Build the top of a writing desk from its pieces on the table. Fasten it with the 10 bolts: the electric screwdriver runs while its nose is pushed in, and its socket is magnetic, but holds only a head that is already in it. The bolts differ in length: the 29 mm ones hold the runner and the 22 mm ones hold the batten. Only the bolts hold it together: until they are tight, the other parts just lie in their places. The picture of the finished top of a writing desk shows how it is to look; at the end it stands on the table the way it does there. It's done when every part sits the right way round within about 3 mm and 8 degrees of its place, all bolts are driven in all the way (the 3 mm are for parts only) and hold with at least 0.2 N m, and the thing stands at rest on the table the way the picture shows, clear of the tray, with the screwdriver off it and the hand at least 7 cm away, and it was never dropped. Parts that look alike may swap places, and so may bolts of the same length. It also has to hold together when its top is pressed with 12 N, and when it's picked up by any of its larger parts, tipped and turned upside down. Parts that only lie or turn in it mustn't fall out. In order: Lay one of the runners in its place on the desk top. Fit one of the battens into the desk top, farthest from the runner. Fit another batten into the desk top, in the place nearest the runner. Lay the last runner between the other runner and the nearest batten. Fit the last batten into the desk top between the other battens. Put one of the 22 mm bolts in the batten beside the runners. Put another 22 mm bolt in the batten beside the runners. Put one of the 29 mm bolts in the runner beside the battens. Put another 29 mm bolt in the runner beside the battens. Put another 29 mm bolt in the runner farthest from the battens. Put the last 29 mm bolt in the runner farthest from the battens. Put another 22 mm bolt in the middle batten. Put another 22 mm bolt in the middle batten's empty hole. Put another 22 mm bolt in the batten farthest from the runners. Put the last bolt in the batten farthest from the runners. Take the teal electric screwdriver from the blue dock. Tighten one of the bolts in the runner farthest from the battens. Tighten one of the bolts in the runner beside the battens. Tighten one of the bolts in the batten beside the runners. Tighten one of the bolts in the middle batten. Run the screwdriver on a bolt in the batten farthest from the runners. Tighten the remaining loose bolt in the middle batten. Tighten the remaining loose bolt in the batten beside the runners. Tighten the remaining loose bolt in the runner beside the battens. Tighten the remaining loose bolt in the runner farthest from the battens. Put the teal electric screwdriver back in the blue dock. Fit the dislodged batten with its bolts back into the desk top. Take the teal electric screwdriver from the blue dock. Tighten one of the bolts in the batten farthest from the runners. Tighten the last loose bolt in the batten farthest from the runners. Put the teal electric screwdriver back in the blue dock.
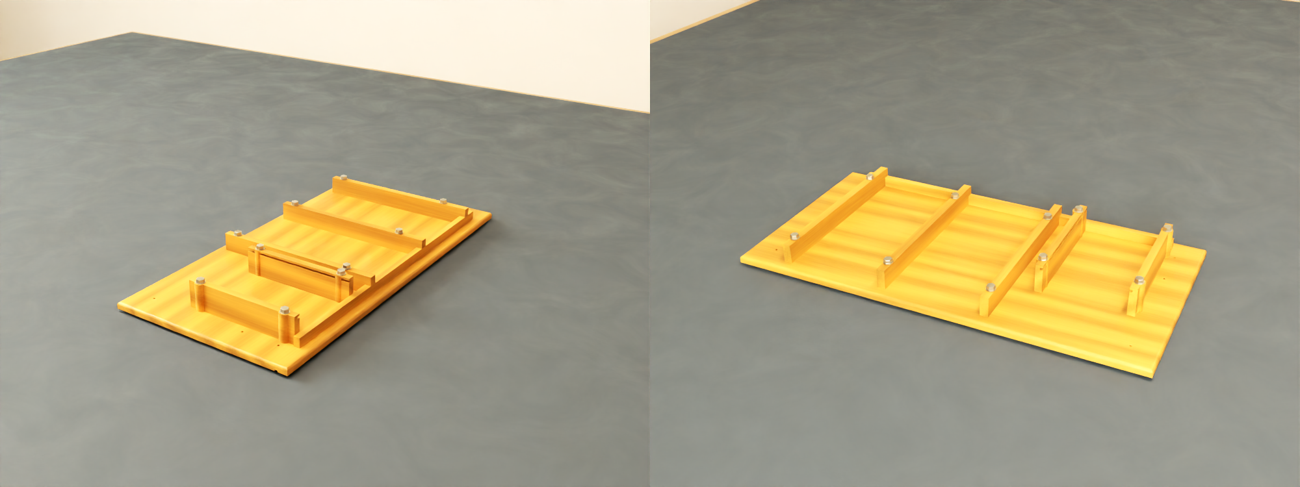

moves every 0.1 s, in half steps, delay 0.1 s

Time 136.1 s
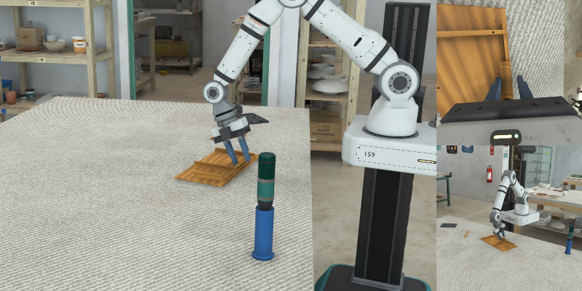C517 R518644653535592484584461462038e551512657

R498508501513500527500
R501506502516500532500
R500504500517500534500
R501502497515500531500
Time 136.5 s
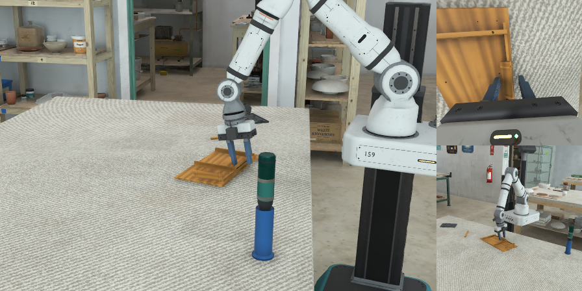C517 R517645653512599494590486460040e557504654

R501500497512500525500
R500500500507500517500
hold
hold
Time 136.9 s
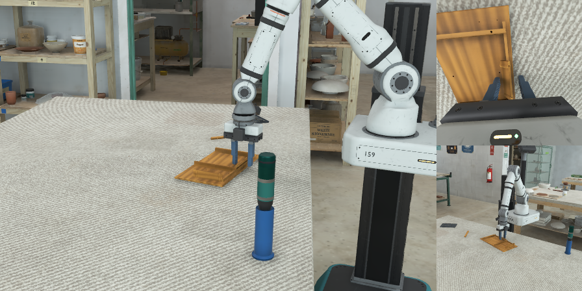C517 R517645653499600500591501459040e560501652

hold
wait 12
R502500499500500500494
hold
R499502498
